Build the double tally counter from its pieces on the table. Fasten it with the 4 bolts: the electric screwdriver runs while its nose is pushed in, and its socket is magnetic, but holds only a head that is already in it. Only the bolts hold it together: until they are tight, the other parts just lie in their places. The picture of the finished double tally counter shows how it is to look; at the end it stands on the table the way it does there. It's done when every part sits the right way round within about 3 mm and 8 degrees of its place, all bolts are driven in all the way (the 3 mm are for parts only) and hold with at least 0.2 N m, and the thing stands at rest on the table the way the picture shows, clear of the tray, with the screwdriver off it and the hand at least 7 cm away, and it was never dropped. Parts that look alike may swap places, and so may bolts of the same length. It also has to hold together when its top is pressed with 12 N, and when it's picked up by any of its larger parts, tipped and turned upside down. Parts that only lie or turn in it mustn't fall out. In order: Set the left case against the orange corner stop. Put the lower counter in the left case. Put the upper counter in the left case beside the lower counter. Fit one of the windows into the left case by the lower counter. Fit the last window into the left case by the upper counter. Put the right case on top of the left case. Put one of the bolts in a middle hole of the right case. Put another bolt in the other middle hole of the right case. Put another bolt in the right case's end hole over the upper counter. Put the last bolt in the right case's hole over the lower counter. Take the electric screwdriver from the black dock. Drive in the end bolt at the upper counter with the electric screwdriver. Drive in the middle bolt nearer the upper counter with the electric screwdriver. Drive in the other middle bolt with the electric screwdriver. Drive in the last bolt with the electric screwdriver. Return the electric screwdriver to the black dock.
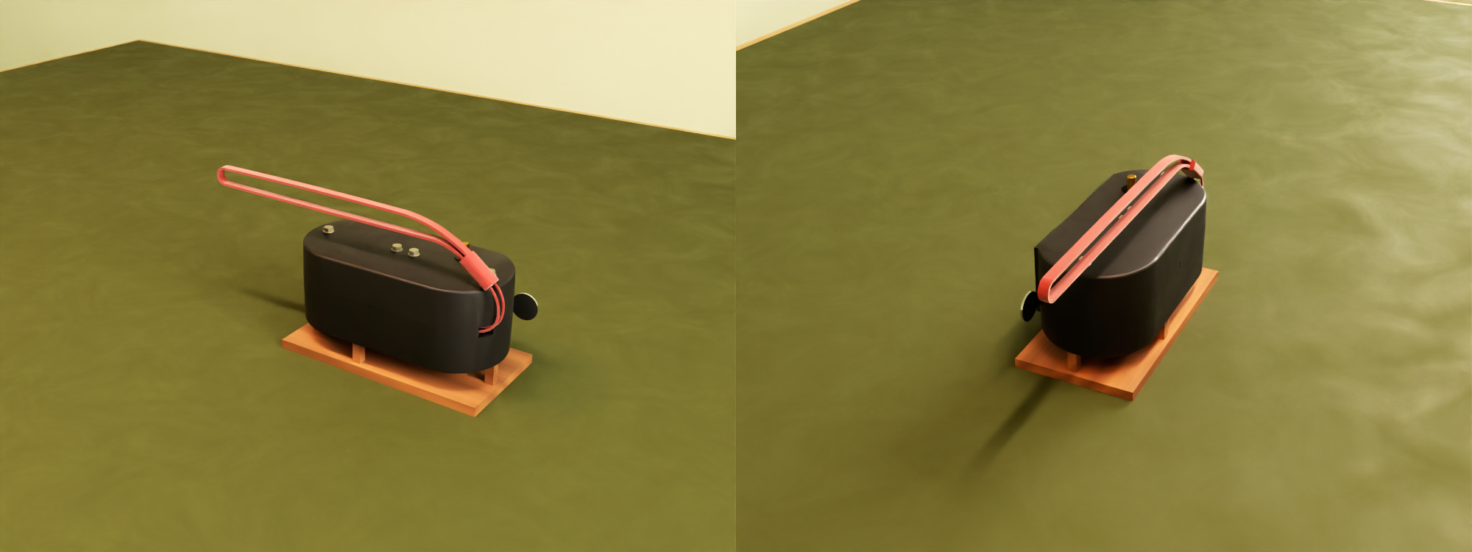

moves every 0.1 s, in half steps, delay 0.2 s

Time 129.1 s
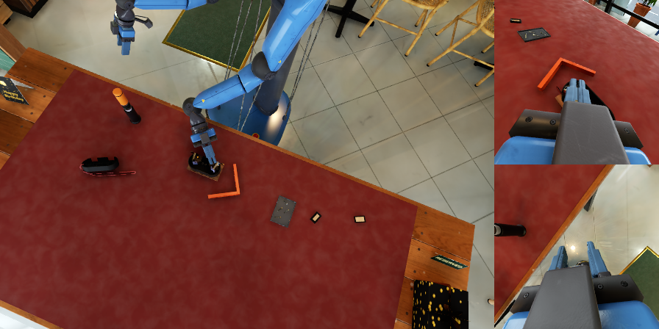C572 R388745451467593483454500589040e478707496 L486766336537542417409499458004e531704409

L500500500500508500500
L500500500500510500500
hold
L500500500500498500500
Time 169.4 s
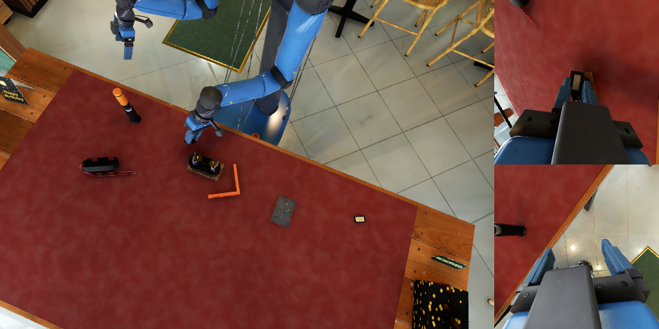C572 R389745451467593483454500589092e473724494 L464755356464588470568547556024e551725415

L511506495473520491500
L511506495473520491500
L511506495473520491500
L511506495474520488500
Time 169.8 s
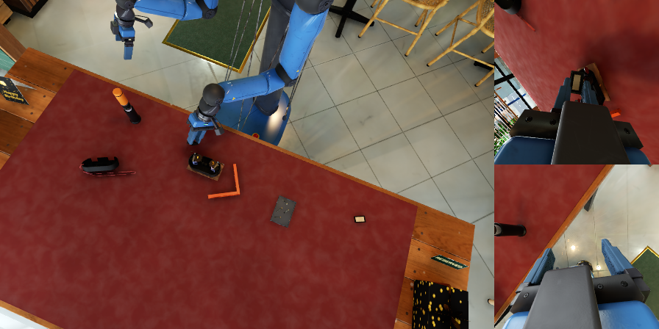C572 R389745451467593483454500589092e473724494 L466757355464583458579551533024e556725418

L513506494474520488500
L513506494474520488500
L510506494473520486500
L511506495473520486500
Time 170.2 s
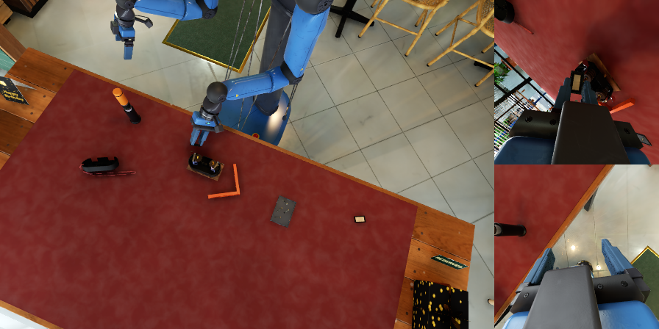C572 R389745451467593483454500589092e473724494 L469758354464577448587548510024e561725420

L511506495474518488500
L511506495473518486500
L510506494473518486500
L511506495474518485500
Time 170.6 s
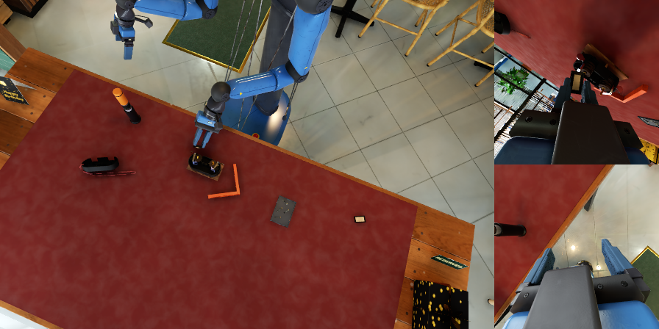C572 R389745451467593483454500589092e473724494 L471760352463569438591538488024e566725422

L511510498478514487500
L506518499483510492500
L503522498490506495500
L502518499
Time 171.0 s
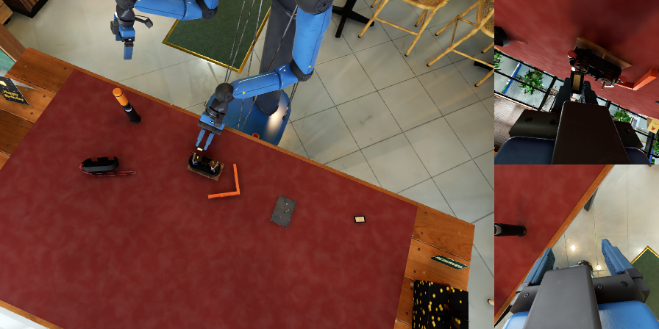C572 R389745451467593483454500589092e473724494 L474761351461560430592524469024e570724424

L500512500
hold
hold
hold
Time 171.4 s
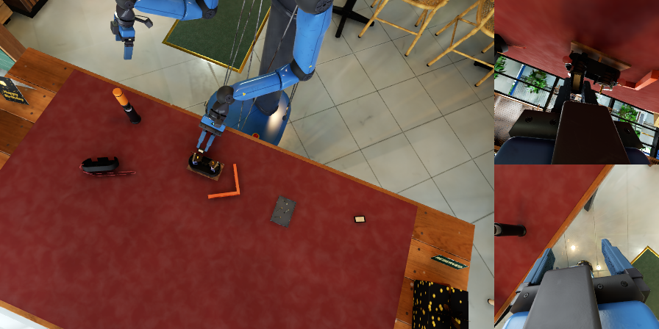C572 R389745451467593483454500589092e473724494 L474765351461558429592521466024e571724424

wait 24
L500502500500502500500
L500504496500506500500
L498506492500508500500
L498508492500506500500
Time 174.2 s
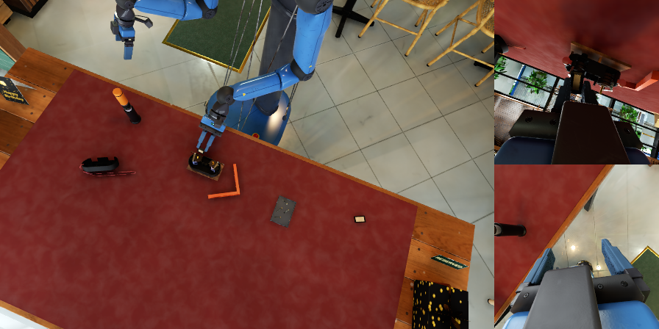C572 R389745451467593483454500589092e473724494 L474766351460558429591521465024e571724424

L497510495
L499508498
L500506500500498500500
L502504499500494500500
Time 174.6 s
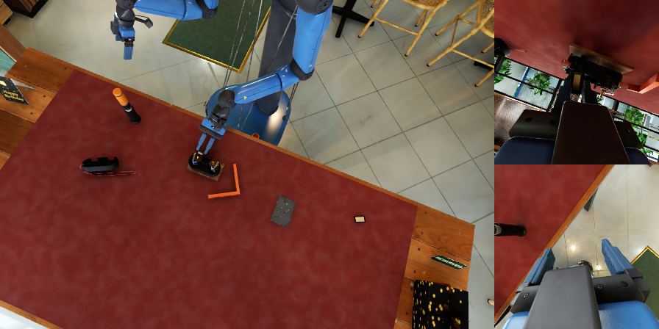C572 R389745451467593483454500589092e473724494 L473768349457558431590521462024e570724425

L502502499499494498500
L500504500498496492500
L498504501496498486500
L497502502493498481500
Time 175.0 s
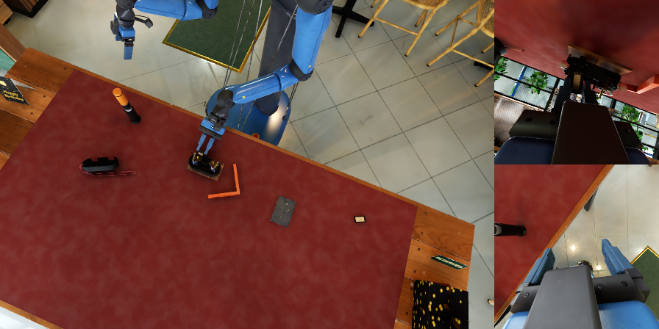C572 R389745451467593483454500589092e473724494 L474769349460558429592519465024e570724424

L495500503492500479500
L497500502494502483500
L497500499497500488500
L500500500499500494500
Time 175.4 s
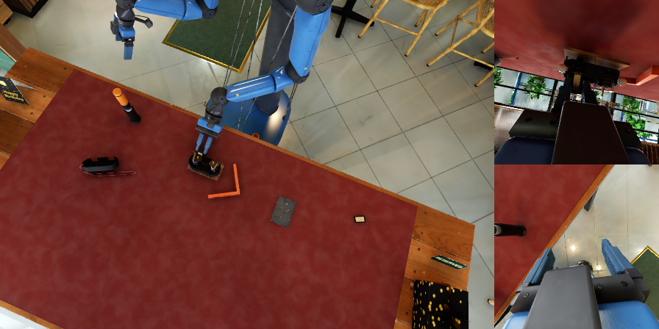C572 R389745451467593483454500589092e473724494 L473769350469559426593504465024e566725421

hold
L500500500
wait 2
L500500500
L501504502502500499500
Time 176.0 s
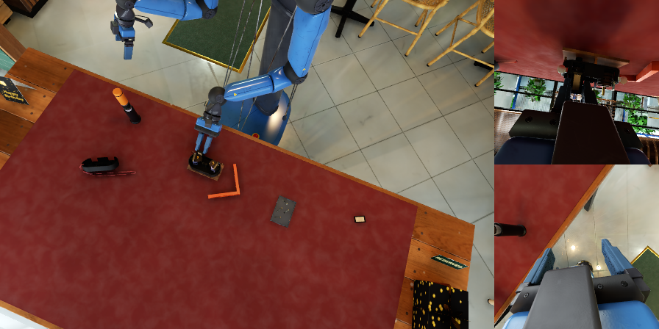C572 R389745451467593483454500589092e473724494 L473769350471560425593500464024e564725421

L501508502503500498500
L500512500503500498500
L500512500504500500500
L500512500
L501510502502500499500
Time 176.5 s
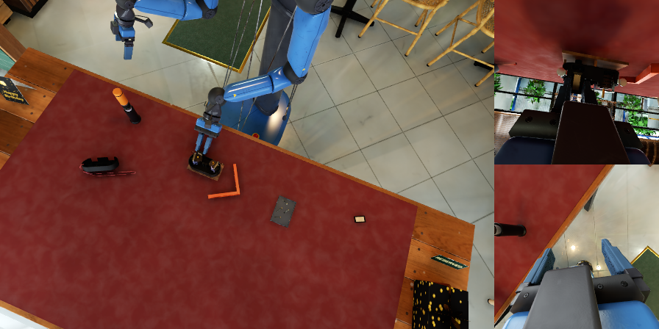C572 R389745451467593483454500589092e473724494 L473771350472561426593500464024e564725421

L503508501
L500506500
hold
L500500500
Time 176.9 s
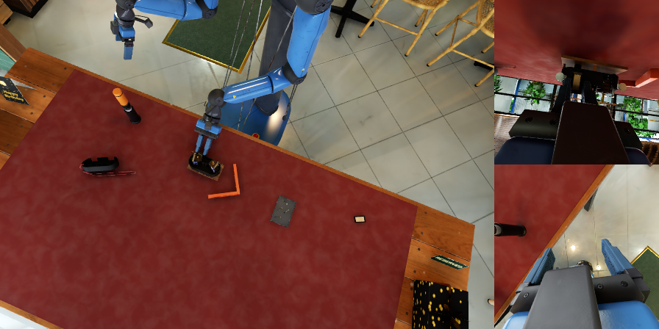C572 R389745451467593483454500589092e473724494 L473773350472562427593500464024e563725420

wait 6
L501500502
L501502502
L502504499
L502504499
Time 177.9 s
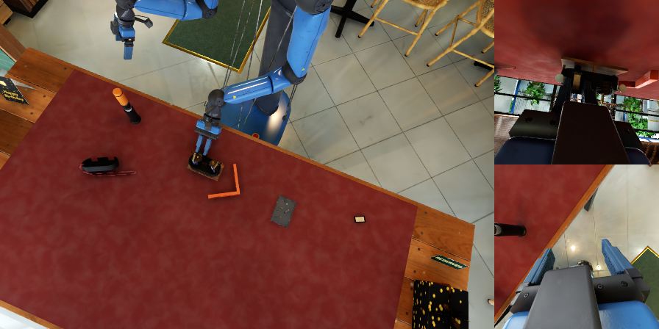C572 R389745451467593483454500589092e473724494 L473774350472562427593500464024e563725420

hold
L502506499
L502506499502500499514
L502506499502500499510
hold
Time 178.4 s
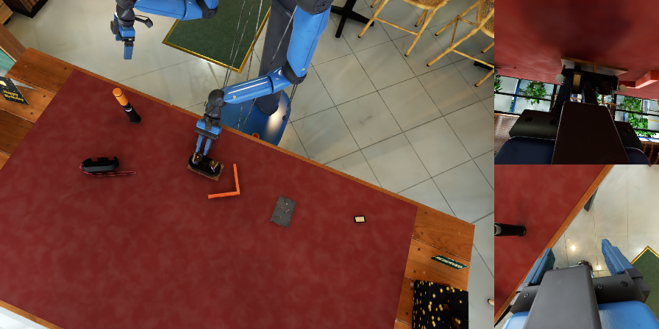C572 R389745451467593483454500589092e473724494 L473774350472562427593500464024e563725420

hold
hold
hold
hold
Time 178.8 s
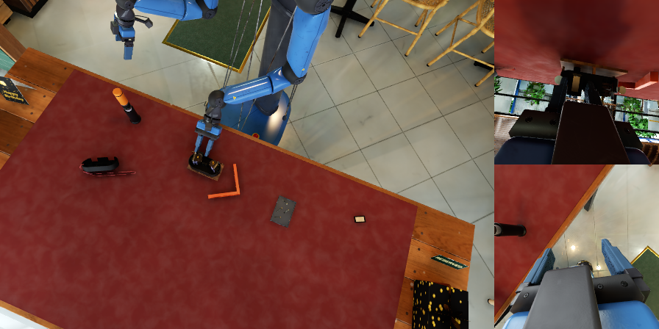C572 R389745451467593483454500589092e473724494 L473775350472563427593500464034e563725420

hold
hold
hold
hold
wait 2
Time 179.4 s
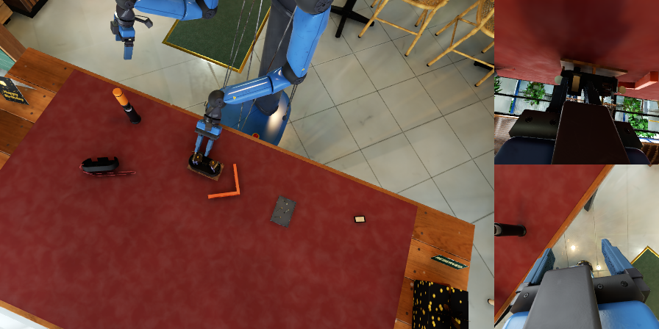C572 R389745451467593483454500589092e473724494 L473775350472563427593500464034e563725420

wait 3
L500496504
L502494508500500500504
L506490513
L507482519500500500505
L509476527
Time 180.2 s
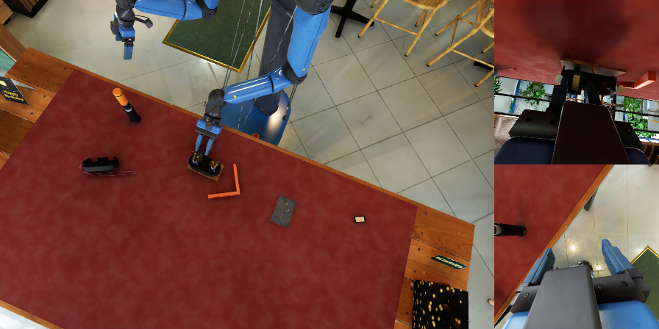C572 R389745451467593483454500589092e473724494 L473774351472563427593500464034e564725421

L513474529
L510478524
L506486517
L502494508500500500504
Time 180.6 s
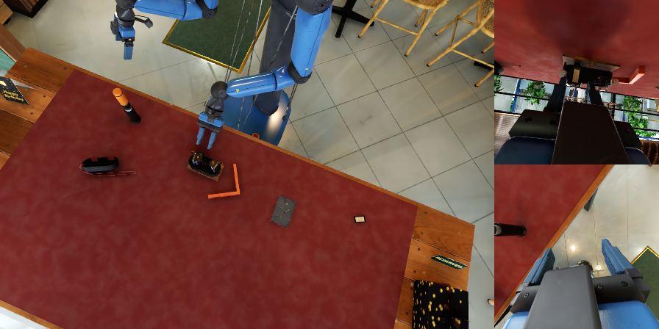C572 R389745451467593483454500589092e473724494 L476769357472563427593500464039e568724421

L501498502
L500498500500500500497
hold
L500500500
hold
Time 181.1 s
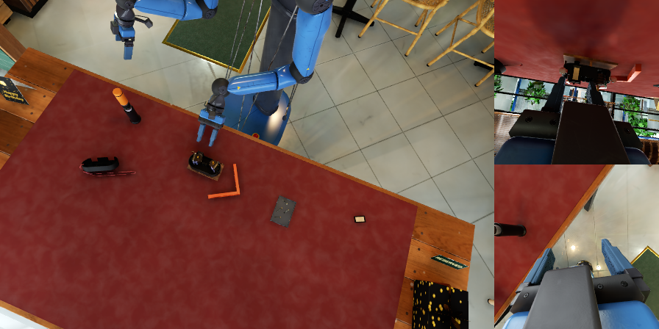C572 R389745451467593483454500589092e473724494 L476767358472563427593500464043e570724421

hold
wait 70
L506498494500496500500
L516496488501492502500
L532490476501484502500
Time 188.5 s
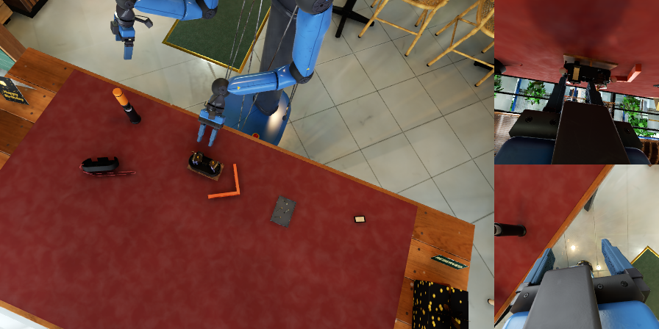C572 R389745451467593483454500589092e473724494 L476767358472563427593500464040e570724421

L548486464501474502500
L557486456501468502500
L563488454503466501500
L563490454503466501500
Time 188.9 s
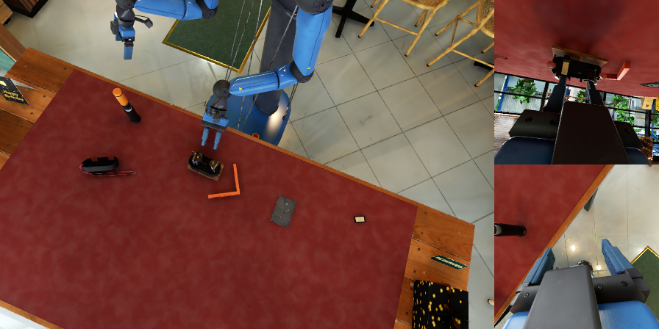C572 R389745451467593483454500589092e473724494 L483766353481563425597501476040e570724422

L561492454500466500500
L563494454500464500500
L566494458503464501500
L566496458503466501500
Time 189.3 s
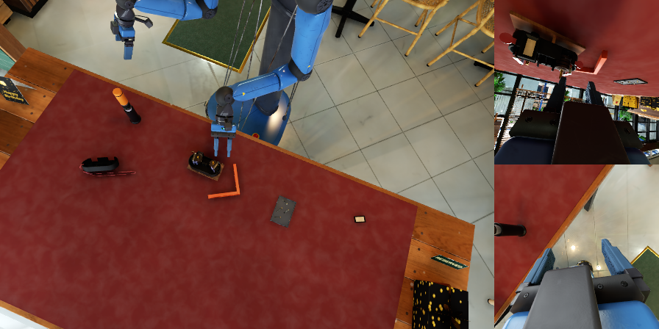C572 R389745451467593483454500589092e473724494 L497764343500564423600502502040e568724424

L563498457500466500500
L561498458500466500500
L561498458503466501500
L561500458503464501500
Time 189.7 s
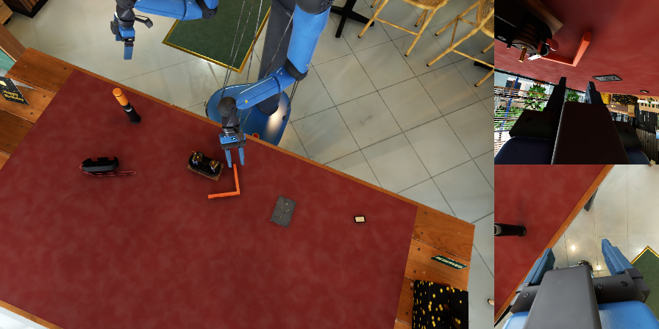C572 R389745451467593483454500589092e473724494 L511763333519566427596503528040e564725424

L561502458501464502503
L559502459501466502500
L559502459502466499500
L560502461502466499500
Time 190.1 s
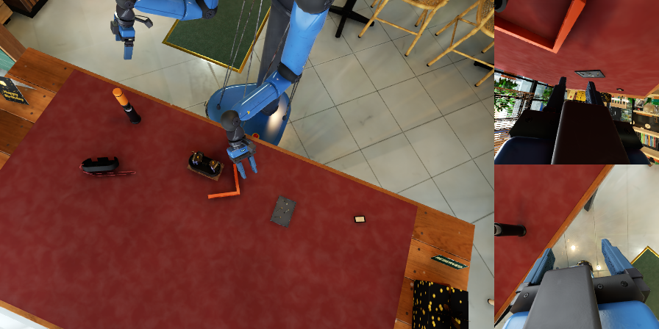C572 R389745451467593483454500589092e473724494 L525763324537567436585503552040e558725420

L562504460503466501496
L562506460503466501500
L560506461501466502500
L560508461501466502506
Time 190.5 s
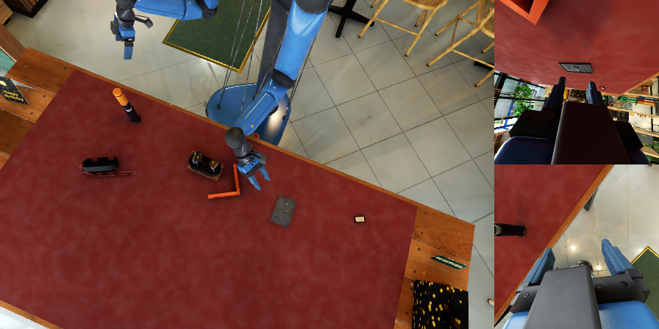C572 R389745451467593483454500589092e473724494 L538764315552569449569503573043e552725412

L559508459503466501500
L558508460503466501500
L558512460501466502500
L554514462501468502500
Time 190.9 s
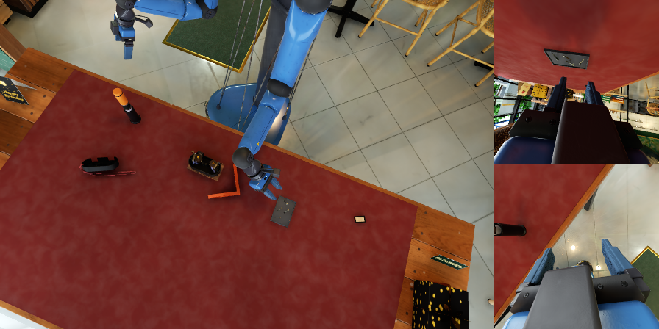C572 R389745451467593483454500589092e473724494 L552766306563570465547502588039e547723399

L552516466503470501500
L541514475502476499500
L526508484500486500500
L513502494498494501500
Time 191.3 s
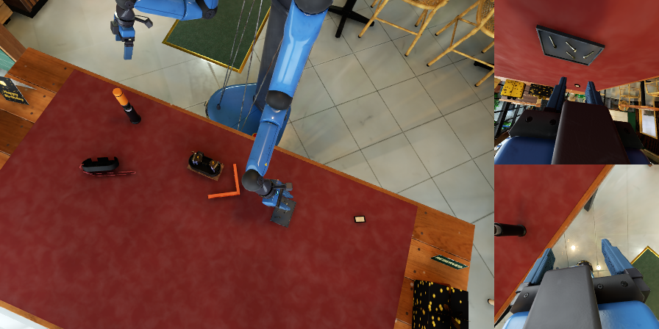C572 R389745451467593483454500589092e473724494 L564769297569571483524500597039e546718384

hold
L500500500500500500500
L500500500
hold
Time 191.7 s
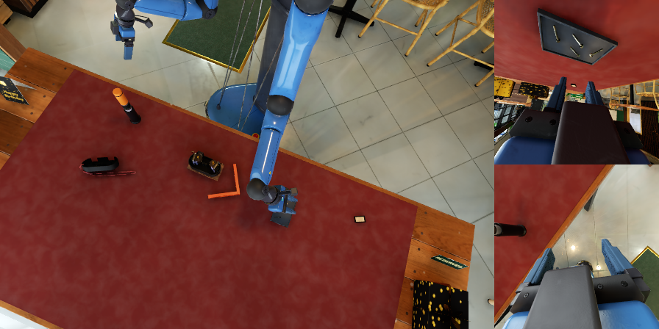C572 R389745451467593483454500589092e473724494 L568770295570571488517501599039e546717379

B500501501
B500508508
B499520521
B499532533
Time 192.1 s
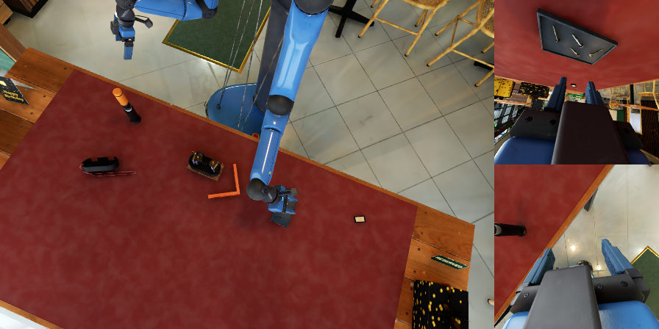C572 R389745451467593483454500589092e473724494 L568771295570571488517501599039e546716379

B498540542
R509494491503500501500 B498546548
B497547549
B497543545
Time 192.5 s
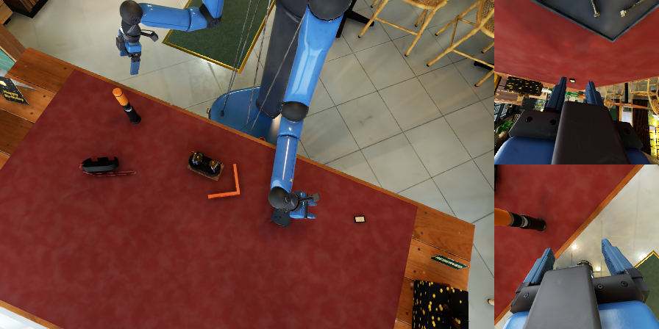C572 R399746429469593479446501584092e480724478 L592770290571570494508501600039e563716371

B498535538
L496492506 B499524527
B500511514
hold
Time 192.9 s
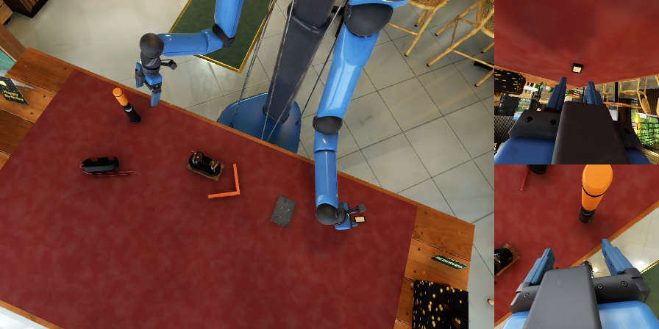C572 R421745396472593476435499576092e492724457 L631771285570571504494500600039e590716362

hold
hold
hold
hold
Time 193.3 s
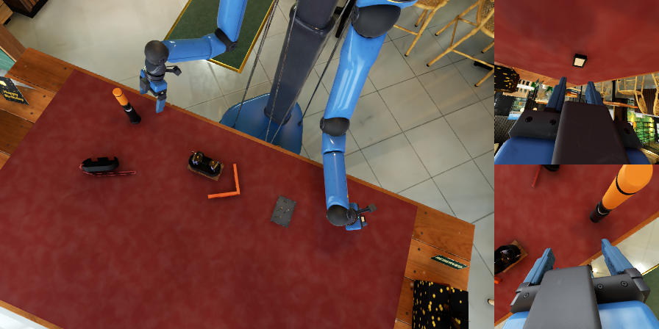C572 R424745391473593476433500574092e494724453 L637770285571571506491501600039e594716361

hold
hold
hold
hold
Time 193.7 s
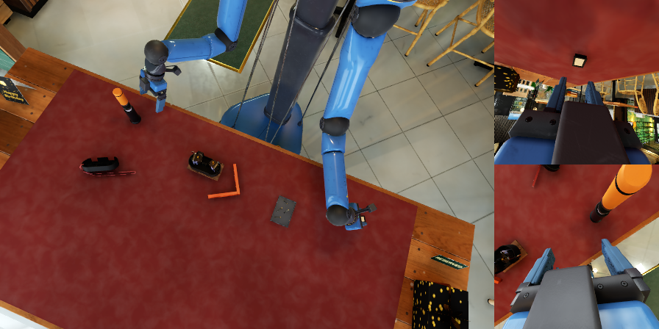C572 R424745391473593475433500574092e494724453 L637771285570571506491501600039e594716361

hold
hold
L502504499
L500510500
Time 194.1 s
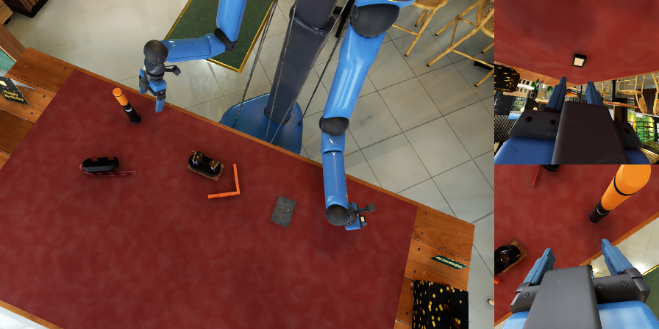C572 R424745391473593475433500574092e494724453 L637770285571571506491501600039e594716361

L500516500
L498520499
L498522499
L500518500
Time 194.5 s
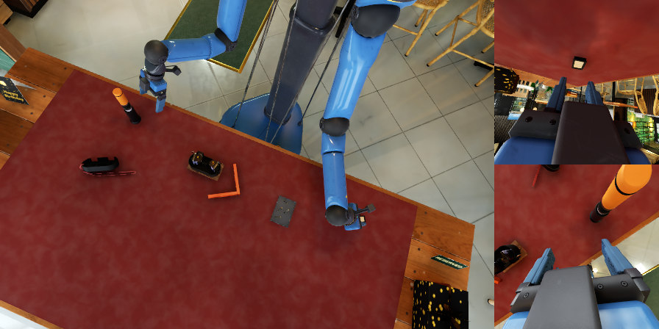C572 R424745391473593475433500574092e494724453 L637773285571571506491501600039e594716361

L500510500
hold
hold
hold
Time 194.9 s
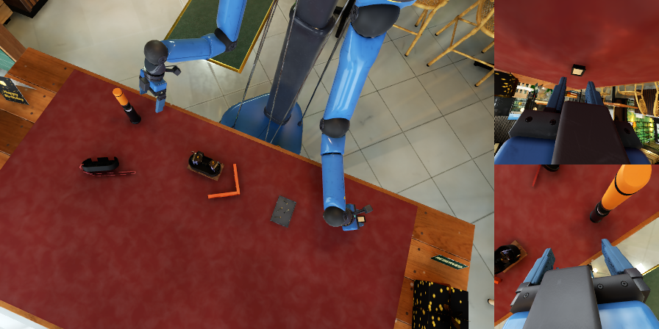C572 R424745391473593475433500574092e494724453 L637777285571571506491501600039e594716360

L500500500
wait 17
L502502501
L506506500
L513512502500502500500
L520518502
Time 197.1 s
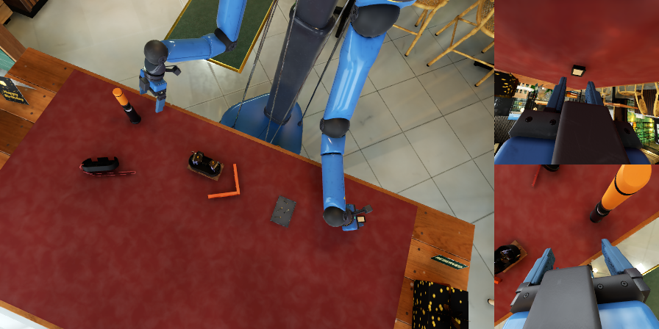C572 R424745391473593475433500574092e494724453 L637777285571571506491501600039e594716360

L522522504
L521520500500502500500
L517516501
L513512500
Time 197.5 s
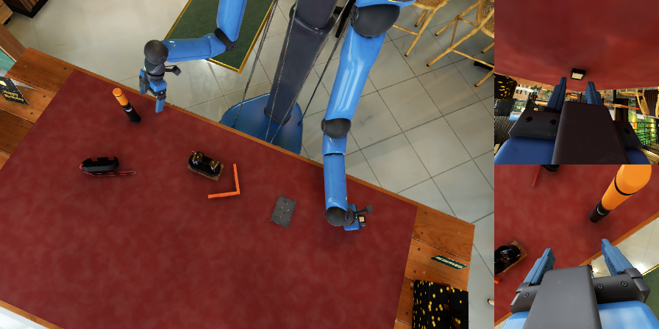C572 R424745391473593475433500574092e494724453 L640781286571571505492501600039e596715359

L509508502
L504504501
L502502501
hold
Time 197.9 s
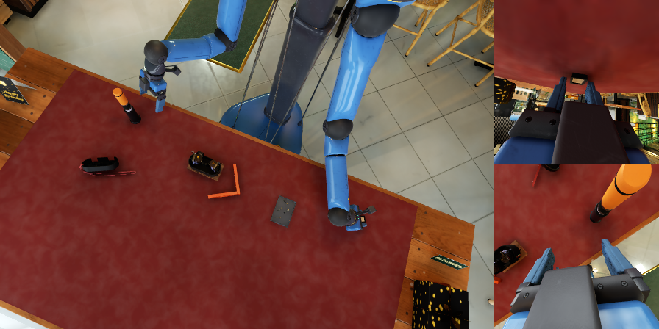C572 R424745391473593475433500574092e494724453 L643784286571571505493500600039e597715358

hold
L500500500500500500461
hold
hold
hold
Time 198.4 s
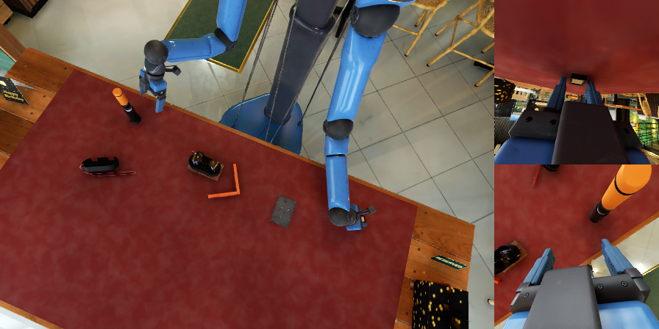C572 R424745391473593475433500574092e494724453 L644784286571571505493500600039e597715358

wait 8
L500498500
L500496500
L500490500
L501480502
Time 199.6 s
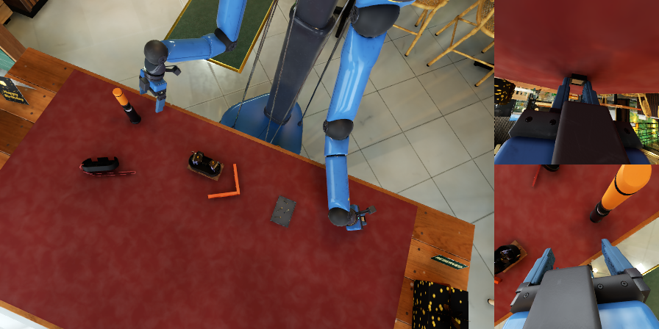C572 R424745391473593475433500574092e494724453 L644784286571571505493500600027e597715358

L501472502
L502466499
L502464499
L501474502
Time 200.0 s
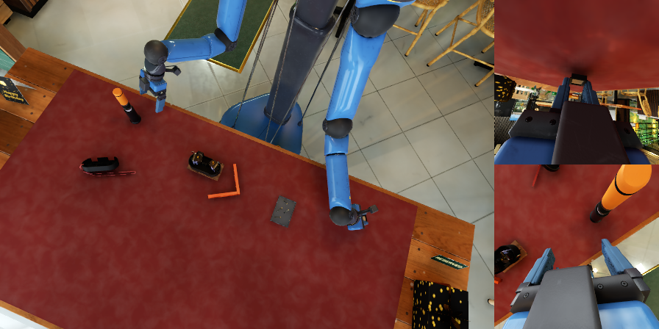C572 R424745391473593475433500574092e494724453 L644780286571571505493500600027e597716360

L501484502
hold
hold
hold
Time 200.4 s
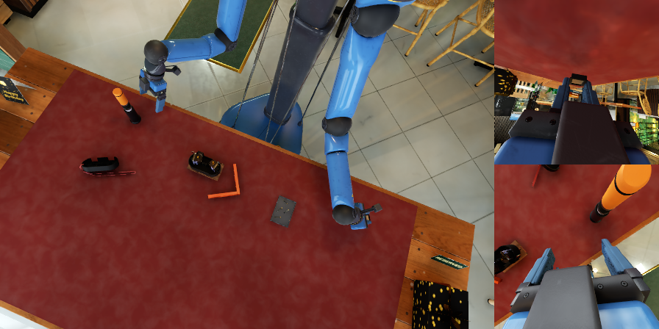C572 R424745391473593475433500574092e494724453 L644774286571571505493500600027e597717362

hold
L500498500
hold
hold
hold
